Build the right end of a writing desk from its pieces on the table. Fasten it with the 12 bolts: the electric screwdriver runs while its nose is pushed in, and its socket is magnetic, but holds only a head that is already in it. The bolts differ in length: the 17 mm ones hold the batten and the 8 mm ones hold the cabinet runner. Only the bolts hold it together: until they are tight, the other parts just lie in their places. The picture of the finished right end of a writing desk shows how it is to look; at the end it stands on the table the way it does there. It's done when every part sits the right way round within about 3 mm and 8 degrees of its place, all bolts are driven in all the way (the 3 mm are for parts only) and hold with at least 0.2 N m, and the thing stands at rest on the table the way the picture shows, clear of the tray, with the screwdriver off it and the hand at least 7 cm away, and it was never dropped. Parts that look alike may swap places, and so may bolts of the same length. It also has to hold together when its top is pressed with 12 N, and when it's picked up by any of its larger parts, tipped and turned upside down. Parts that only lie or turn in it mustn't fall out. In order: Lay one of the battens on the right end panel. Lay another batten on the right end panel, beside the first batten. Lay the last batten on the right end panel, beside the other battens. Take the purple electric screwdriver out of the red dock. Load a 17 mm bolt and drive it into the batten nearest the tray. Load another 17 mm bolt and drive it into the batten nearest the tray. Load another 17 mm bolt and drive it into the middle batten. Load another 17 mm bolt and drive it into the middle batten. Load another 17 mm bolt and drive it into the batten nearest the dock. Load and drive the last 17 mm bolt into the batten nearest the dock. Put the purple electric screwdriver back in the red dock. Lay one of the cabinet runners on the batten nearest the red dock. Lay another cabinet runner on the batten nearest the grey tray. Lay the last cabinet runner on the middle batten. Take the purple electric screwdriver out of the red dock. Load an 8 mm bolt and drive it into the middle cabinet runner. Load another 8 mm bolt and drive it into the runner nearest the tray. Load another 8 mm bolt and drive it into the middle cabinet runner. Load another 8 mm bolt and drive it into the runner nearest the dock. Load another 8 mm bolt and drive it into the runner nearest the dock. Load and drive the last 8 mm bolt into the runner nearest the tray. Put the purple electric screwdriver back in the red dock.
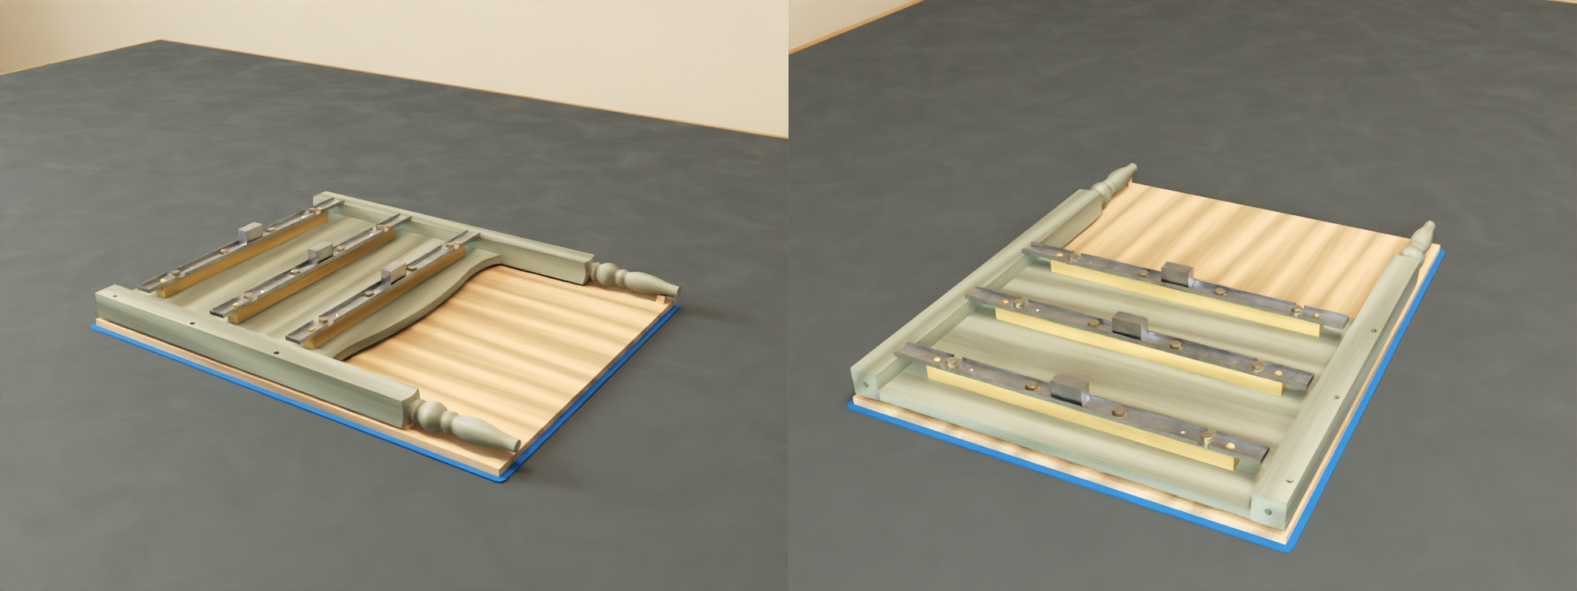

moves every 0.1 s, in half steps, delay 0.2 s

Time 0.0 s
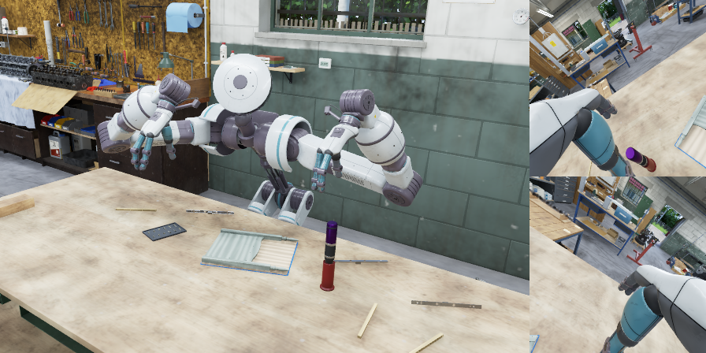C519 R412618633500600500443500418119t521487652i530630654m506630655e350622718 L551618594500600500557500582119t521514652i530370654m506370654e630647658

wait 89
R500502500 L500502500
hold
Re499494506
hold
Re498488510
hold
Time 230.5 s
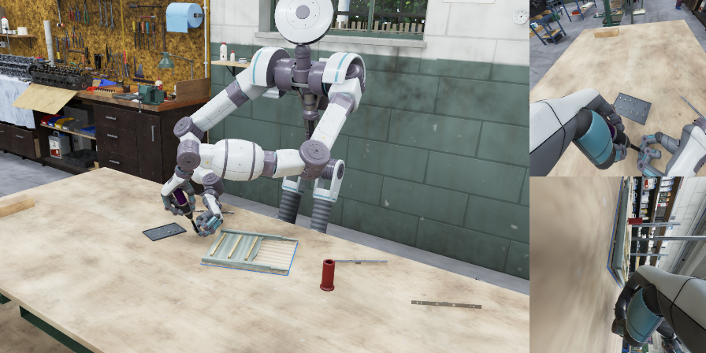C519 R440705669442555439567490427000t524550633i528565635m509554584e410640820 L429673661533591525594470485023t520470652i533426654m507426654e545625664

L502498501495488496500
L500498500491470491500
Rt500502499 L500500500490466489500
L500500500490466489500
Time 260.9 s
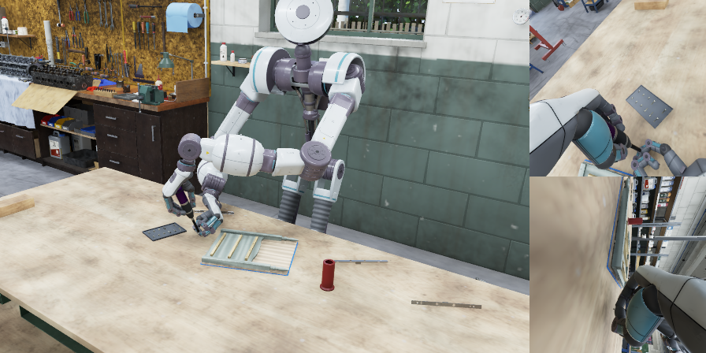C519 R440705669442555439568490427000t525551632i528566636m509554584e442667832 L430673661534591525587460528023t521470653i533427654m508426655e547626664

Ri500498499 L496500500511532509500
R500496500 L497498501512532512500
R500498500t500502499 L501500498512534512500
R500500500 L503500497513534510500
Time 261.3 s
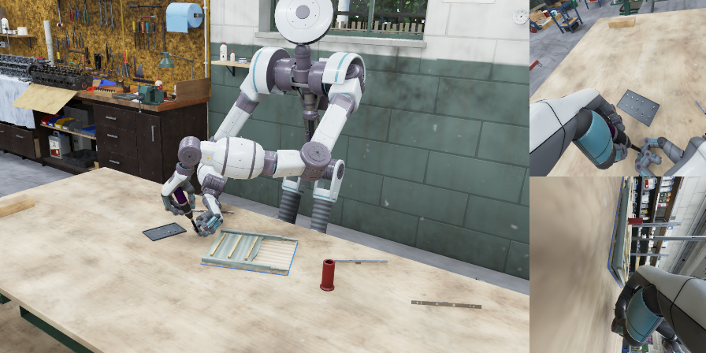C519 R440705669442555439568490427000t525551632i528566636m509554584e442667832 L429673661533591524594466503023t521470653i534427654m509426654e546627664

L503498499513534510500
R500498500 L504498502509528509500
L501498503502502501500
L501498503493478492500t504464488
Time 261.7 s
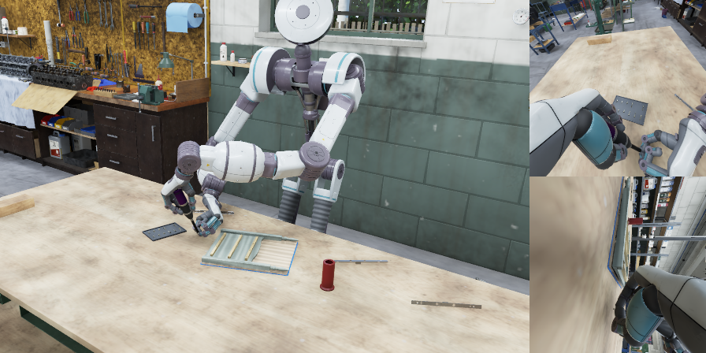C519 R440705669442555439568490427000t525551632i528566636m509554584e442667832 L429673661531592524594473479023t520470653i534427654m509426654e545627665

L502500501490466489500
L500500500490464489500m499520490
L500500500490464489500
L500500500488464488500i496517493
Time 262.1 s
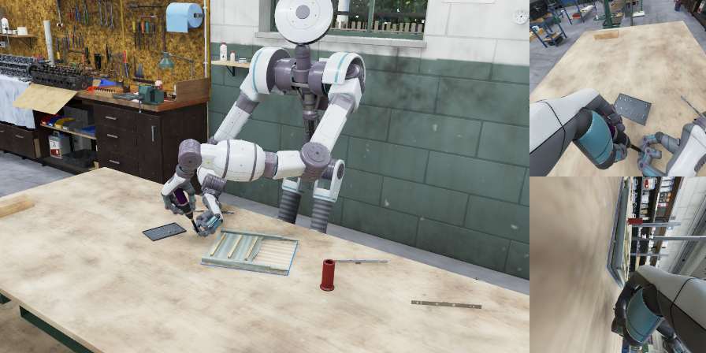C519 R440705669442555439568490427000t525551633i528566636m509554584e442667832 L429673661532591524595468495023t520470653i534427654m509426654e546627665

L500500500488464488500i496517493m497519490
R500500500i501497498 L500500500489466491500t505464488
R500498500 L500500500489466491500m498520490
L501498498488464488500i498517494m500520490
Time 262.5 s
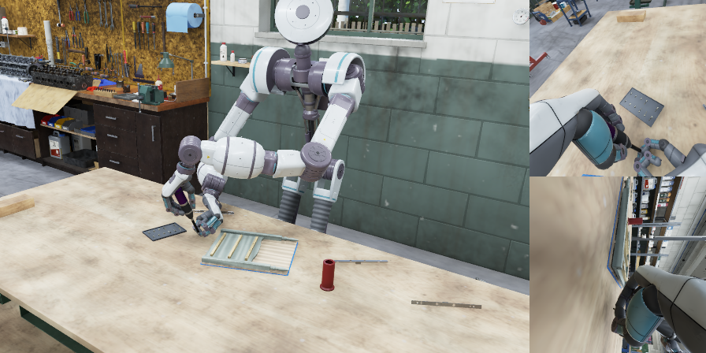C519 R440705669442555439568490427000t525551633i528566636m509554584e442667832 L429674660533591526589460524023t520470653i532426654m508426654e547627664

R500498500 L501498498488464488500
L500500500490466489500i497517493
L499500502490466489500m498519490
L499498502489472491500
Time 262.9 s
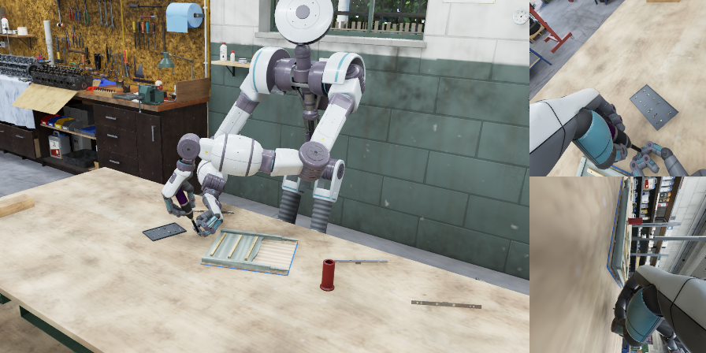C519 R440705669442555439568490427000t525550633i528566635m509554584e442667832 L430674660534590527576456549024t521470653i534427654m510425655e545627665

R500500500i500498499 L499498502496496498500
R500500500 L499498502506520507500
L502498501511532509500m498520490
R501498498 L502498501513534510500
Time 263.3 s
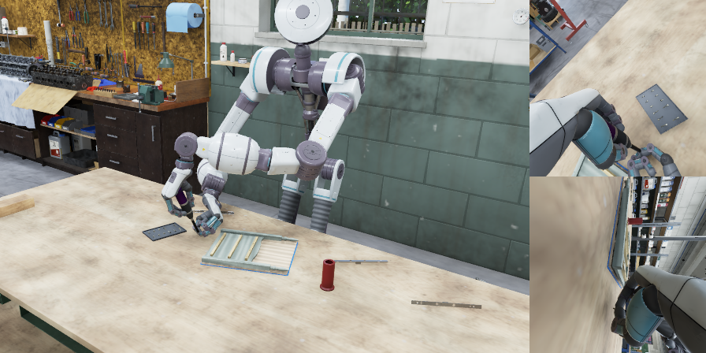C519 R439705669442555439568490427000t525550633i528566635m509554584e442667832 L429674660535590527571456556024t521470653i533426654m510425655e543626666

L501498503512534512500
L499500502510532511500
L499500502507518508500
L500500500504506502500
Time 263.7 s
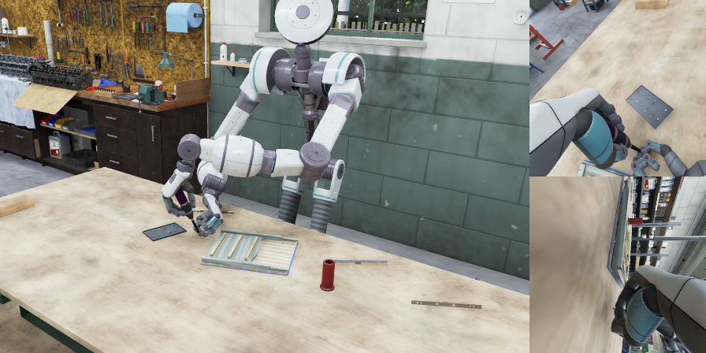C519 R440705669442555439568490427000t525550633i528566635m509554584e442667832 L429674660534591525585459532024t521470653i532426654m509425655e546627665

L502498501
hold
hold
hold
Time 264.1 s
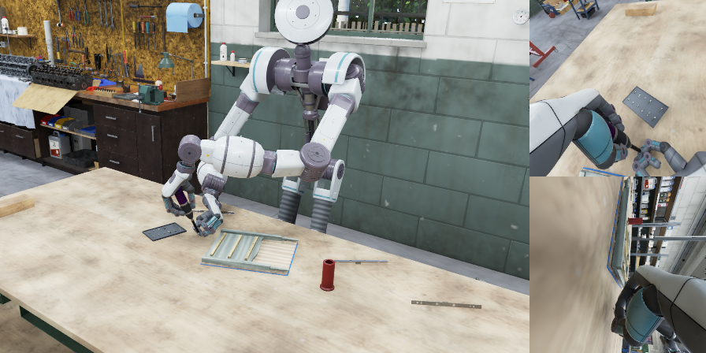C519 R440705669442555439568490427000t525550633i528566635m509554584e442667832 L429674660534591525588460527024t521470653i532426654m509425655e546627665

Le472586582
L500498500500496500500
L498496499497490497500
L497492497495482496500
L495486496493474492500
L496482494491470491500
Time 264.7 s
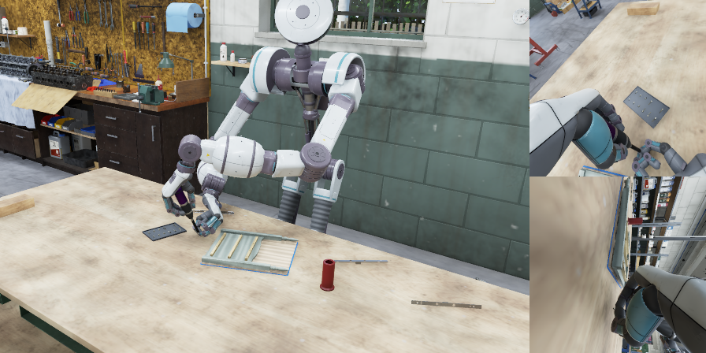C519 R440705669442555439568490427000t525550633i528566635m509554584e442667832 L429673660534590526586459530024t521470653i532426654m509425655e546627665

L495480496489468491500
R500502500 L494482493489470491500t503464488
L493480492491474491500
L490480489494480493500
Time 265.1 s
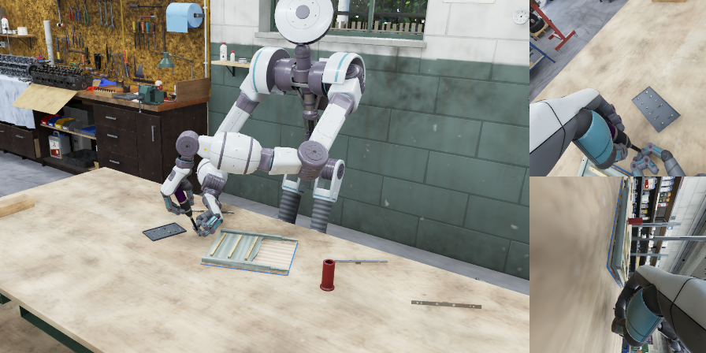C519 R440705669442555439568490427000t525550633i528566635m509554584e442667832 L428670659533590528574457552024t521470653i532426654m509425655e542625665

L488482488
L492486490i498517494
L496490494498500499500
hold
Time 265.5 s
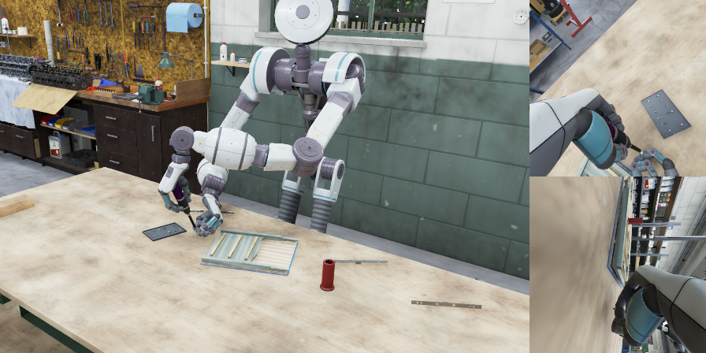C519 R439705669442555439567490427000t525550633i528566635m509554584e442667832 L426667657534590529565456561024t521470653i532426654m509425655e539622666

Li497517493
Lm498520489
hold
hold
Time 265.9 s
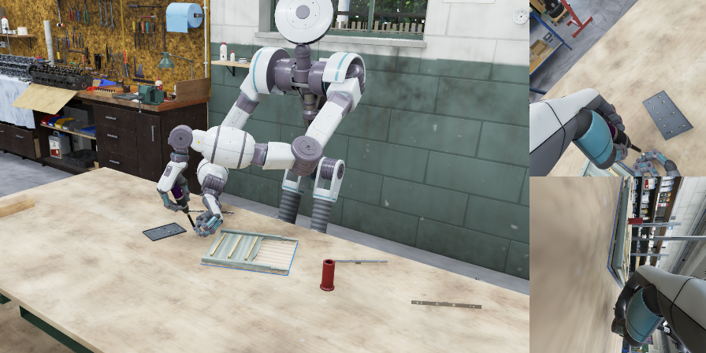C519 R440705669442555439568490427000t525550633i528566635m509554584e442667832 L426666656534590528565456562024t521470653i533426654m509425655e538622666

hold
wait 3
L501500503
L504506506
L507514508t503464488
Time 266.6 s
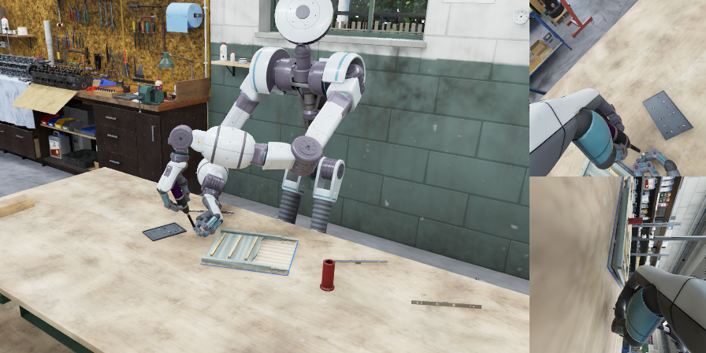C519 R439705669442555439568490427000t525550633i528566635m509554584e442667832 L426666656534590528565456562023t521470653i532426654m507426654e538622666

L508520510
L510520511
L509518509
L506514505
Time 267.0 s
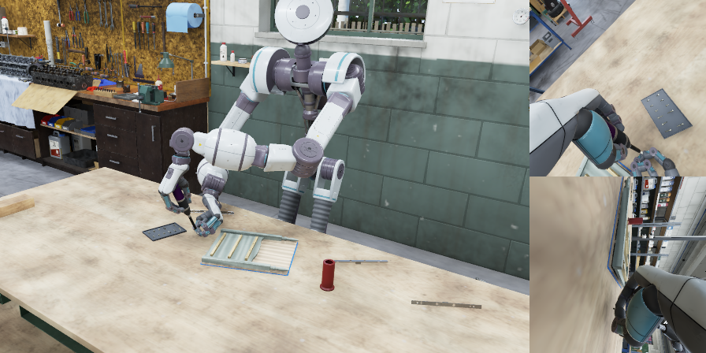C519 R440705669442555439568490427000t525550633i528566635m509554584e442667832 L427670658534590528565456562023t521470653i532426654m507426654e540624666

R501498503 L503510503t502464488
L503506503
L501504503
L501502503
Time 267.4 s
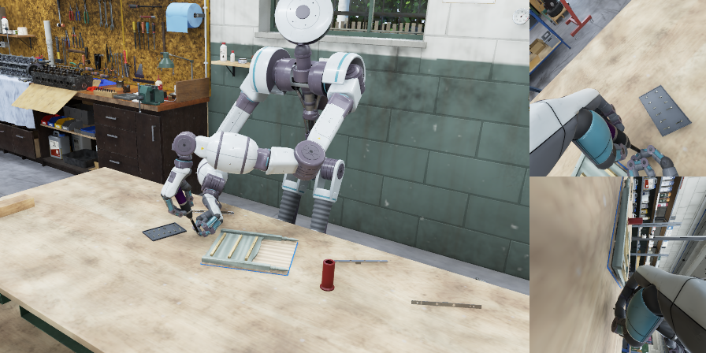C519 R440705669442555439568490427000t525550633i528566635m509554584e442667832 L429673659534590528565456562023t521470653i532426654m507426654e541626667

hold
hold
hold
hold
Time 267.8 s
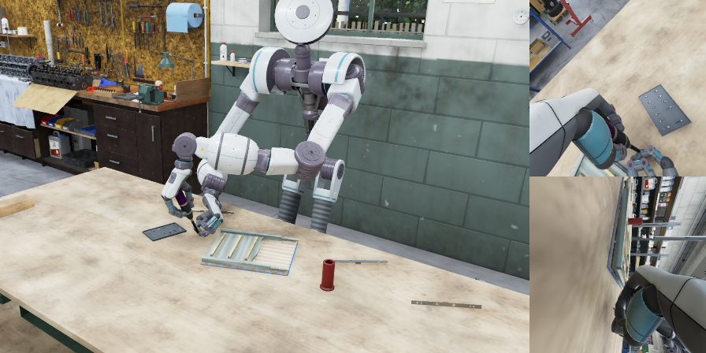C519 R440705669442555439568490427000t525550633i528566635m509554584e442667832 L429674660534590528565456562023t520470653i532426654m507426654e542627667

hold
Rt500502500 L500498500
L498500499
L500500500503508503500
L503498499507522508500
L504498500509530509500
Rt500502499i501497499 L504496502510534511500
R500502500 L505498504512534512500
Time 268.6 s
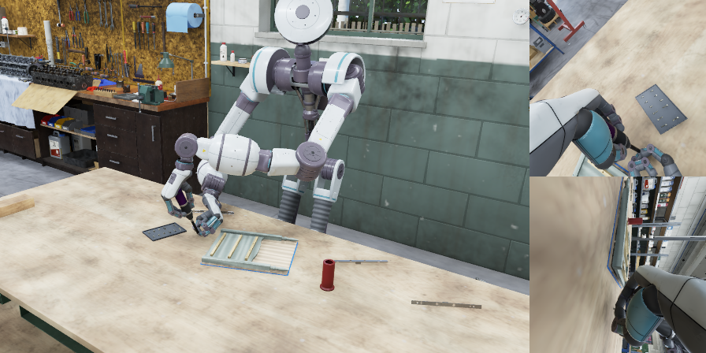C519 R440705669442555439568490427000t524551633i528566635m509554584e442667832 L429674660534590527574456551023t520470653i532426654m507426654e544627666

L504498506512534512500
Ri500497498 L499500508511534509500
L497498507511534509500
L496498505513534510500
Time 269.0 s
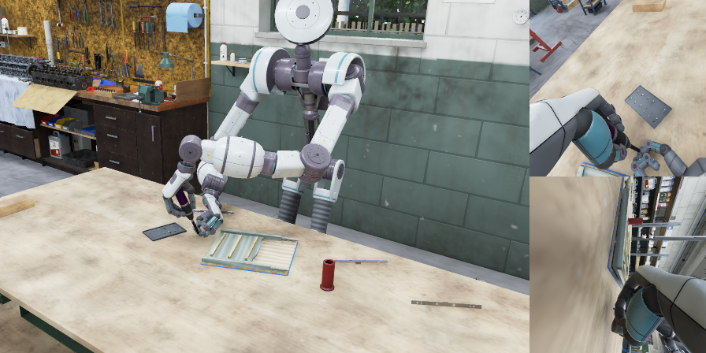C519 R440705669442555439568490427000t524551633i528566636m509554584e442667832 L430674661533591526587460530023t520470653i532426654m507426654e547629666

L497500501513534510500
L498500499513534510500
L502500496512534512500
L503498497512534512500
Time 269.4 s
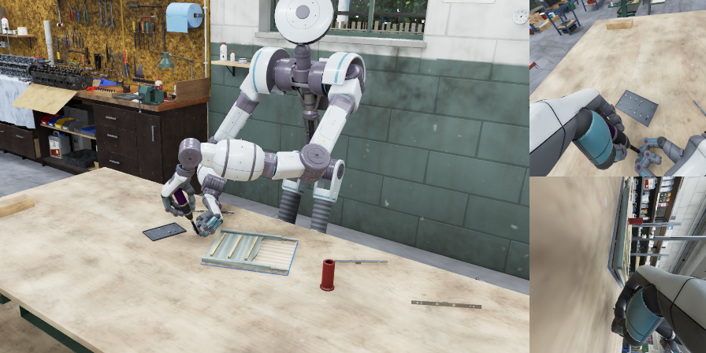C519 R439705669442555439567490427000t525550633i528565635m509554584e442667832 L429674661533591525594466500023t519470652i532426654m507426654e545629666

L506498501510534511500
L504498502506518507500
R500498500 L502500501497490497500
Ri500499500m500500499 L499498502491472491500
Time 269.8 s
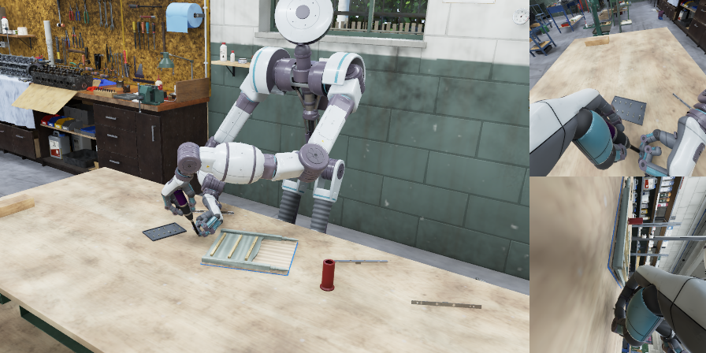C519 R440705669442555439568490427000t525551633i528565635m509554584e442667832 L430674661531592524594474478023t519470653i532426654m507426654e544628667

L500498500489466491500
L500500500490464489500
L500502500490464489500
R500498500 L500500500490464489500
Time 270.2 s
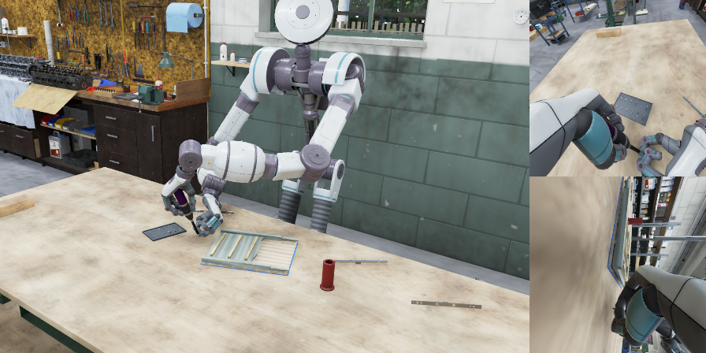C519 R440705669442555439568490427000t525551633i528565635m509554583e442667832 L429674661532591525594466501023t519470652i532426654m507426654e546629666

Rt499503498 L501500498488464488500
L500500500488464488500
L500500500488466488500t504464488
L500500500490466489500
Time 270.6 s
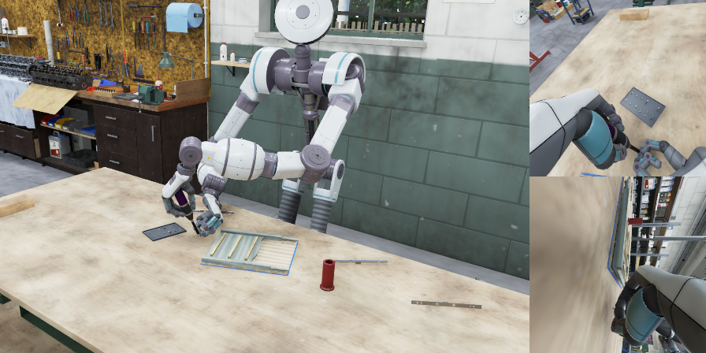C519 R440705669442555439568490427000t525551633i528565635m509554583e442667832 L429675660533591526587460527023t519470652i532426654m507426654e546629666

L500498500490464489500
L501500498488464488500
L500500500488466488500
R498500499
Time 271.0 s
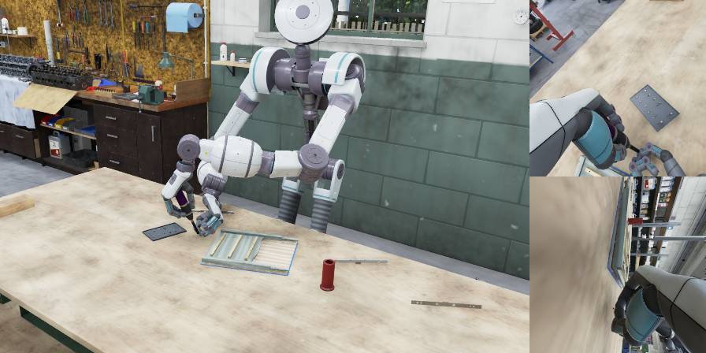C519 R440705669442555439568490427000t525551633i528565635m509554583e442667832 L429675660533590528574457551023t519470652i532426654m507426654e544629667

L501500503502506501500
L501498503508526506500
Rt500503499 L501498503511534509500
L501498503513536510500
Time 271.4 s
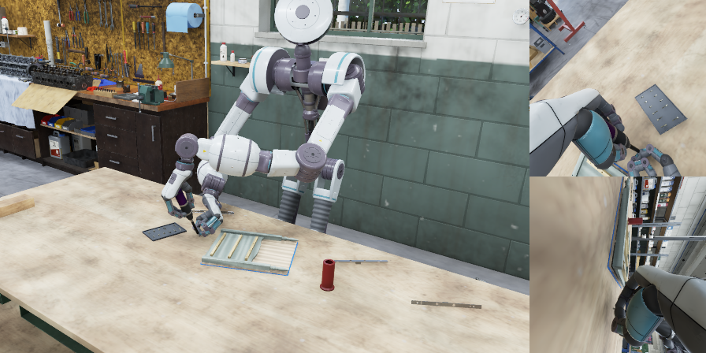C519 R440705669442555439568490427000t525551633i528565635m509554583e442667832 L429675660534590527574457551023t520470652i532426654m507426654e544629667

L503500503513534510500
L502498501509526509500
Lm501520491
hold
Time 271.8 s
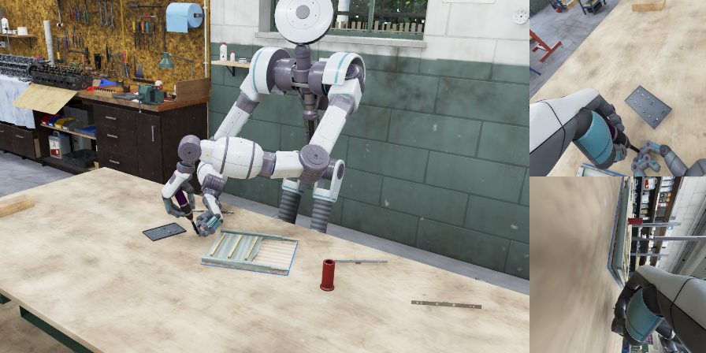C519 R440705669442555439568490427000t525551633i528565635m509554583e442667832 L429675661534591526586460530023t519470652i532426654m507426654e545629667

Rm500500501 Lm500519491
Ri500498499
hold
hold
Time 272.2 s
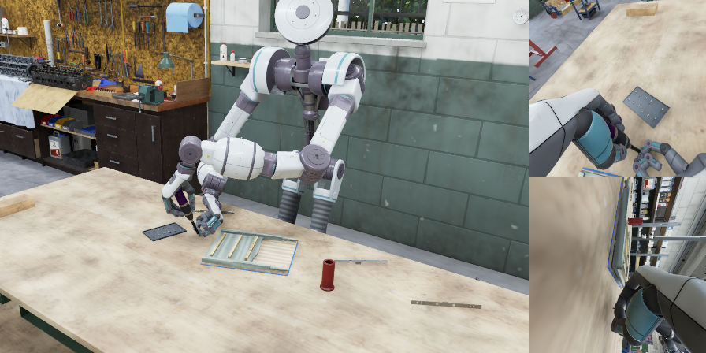C519 R440705669442555439568490427000t525551633i528565635m509554583e442667832 L429674660533591525588460527024t519470653i533427654m509425655e546630667

hold
L500496500501496498500
L498494499497490497500
L496488498494480493500t505464487
L496484498493472490500
